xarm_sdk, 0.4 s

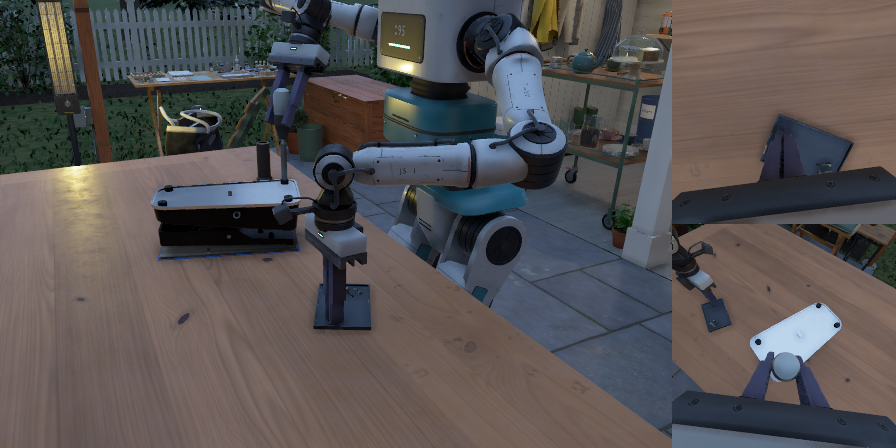R 421 -24 1023, 43 28 -86, 55 -84 0, 37. L 454 388 775, 0 0 -100, 10 -99 0, 3. Base. Camera 754 1157 1282, -34 -86 -38, -93 37 0
right.set_servo_cartesian([421.0, -24.4, 1022.9, 179.9, -30.7, 33.2])
right.set_gripper_position(244)
left.set_servo_cartesian([454.0, 388.3, 775.2, 179.9, 0.0, 6.0])
left.set_gripper_position(17)
base.move(0.0, 0.0, 0.0)

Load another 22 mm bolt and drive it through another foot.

right.set_servo_cartesian([421.9, -24.8, 1018.8, 179.9, -30.7, 33.2])
right.set_gripper_position(0)
left.set_servo_cartesian([454.2, 388.4, 775.0, 179.9, -0.1, 6.0])
left.set_gripper_position(3)
base.move(0.0, -0.1, 0.0)
